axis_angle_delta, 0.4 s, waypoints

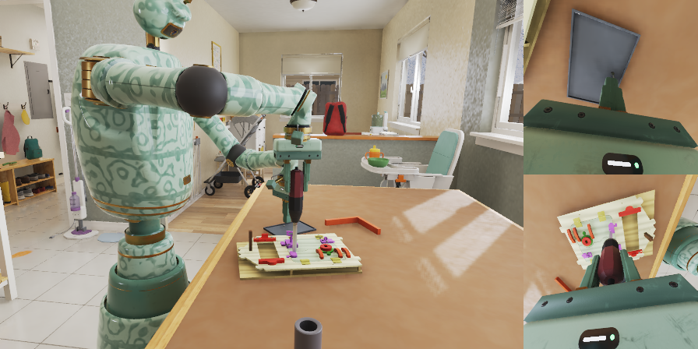R 496 -147 204, 0 1 -100, -96 -27 0, 34. L 456 110 29, 0 0 -100, -67 74 0, 0. Base. Camera 536 -992 410, -15 97 -20, 99 15 0

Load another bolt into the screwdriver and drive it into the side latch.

right position: 0.0 0.0 -0.5; rotation: 0.94 0.22 -0.28 0.1; gripper: 2.4
left position: -0.8 -0.7 0.0; rotation: 0.15 -0.11 0.98 1.3
